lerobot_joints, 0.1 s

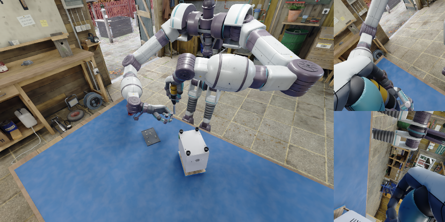R joints 58 37 -73 90 -47 72 3, 526 51 176, 8 95 -31, -99 5 -10, 0, tips 24 50 133, 28 67 135, 9 54 84. L joints 81 49 -74 114 109 -71 -50, 509 68 354, 1 -1 -100, 34 94 -1, 27, tips 22 -32 153, 34 -78 154, 9 -81 154. Torso joints 563. Base. Camera 1087 481 843, -60 -49 -64, -60 80 -5
{"right_j1.pos": 57.7, "right_j2.pos": 37.1, "right_j3.pos": -72.9, "right_j4.pos": 90.0, "right_j5.pos": -47.4, "right_j6.pos": 71.6, "right_j7.pos": 2.8, "right_grip.pos": 0, "right_thumb_x.pos": 24.5, "right_thumb_y.pos": 50.4, "right_thumb_z.pos": 133.2, "right_index_x.pos": 27.5, "right_index_y.pos": 67.4, "right_index_z.pos": 135.0, "right_middle_x.pos": 8.8, "right_middle_y.pos": 54.5, "right_middle_z.pos": 83.7, "left_j1.pos": 81.5, "left_j2.pos": 48.8, "left_j3.pos": -74.4, "left_j4.pos": 114.2, "left_j5.pos": 108.5, "left_j6.pos": -71.3, "left_j7.pos": -49.7, "left_grip.pos": 23, "left_thumb_x.pos": 22.3, "left_thumb_y.pos": -32.4, "left_thumb_z.pos": 153.2, "left_index_x.pos": 33.9, "left_index_y.pos": -78.2, "left_index_z.pos": 154.4, "left_middle_x.pos": 9.4, "left_middle_y.pos": -81.1, "left_middle_z.pos": 154.5, "t1.pos": 562.9, "forward.pos": 0.0, "left.pos": 0.0, "turn_left.pos": 0.0}

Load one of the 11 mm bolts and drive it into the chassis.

{"right_j1.pos": 53.6, "right_j2.pos": 38.7, "right_j3.pos": -70.3, "right_j4.pos": 92.9, "right_j5.pos": -43.2, "right_j6.pos": 65.9, "right_j7.pos": 4.5, "right_grip.pos": 0, "right_thumb_x.pos": 24.8, "right_thumb_y.pos": 52.5, "right_thumb_z.pos": 132.2, "right_index_x.pos": 28.0, "right_index_y.pos": 63.9, "right_index_z.pos": 132.6, "right_middle_x.pos": 8.8, "right_middle_y.pos": 54.5, "right_middle_z.pos": 83.8, "left_j1.pos": 81.6, "left_j2.pos": 48.7, "left_j3.pos": -74.4, "left_j4.pos": 114.3, "left_j5.pos": 108.6, "left_j6.pos": -71.3, "left_j7.pos": -49.6, "left_grip.pos": 10, "left_thumb_x.pos": 24.6, "left_thumb_y.pos": -63.3, "left_thumb_z.pos": 143.3, "left_index_x.pos": 31.4, "left_index_y.pos": -63.5, "left_index_z.pos": 149.5, "left_middle_x.pos": 8.5, "left_middle_y.pos": -64.2, "left_middle_z.pos": 147.5, "t1.pos": 563.1, "forward.pos": 0.0, "left.pos": -0.1, "turn_left.pos": 0.0}
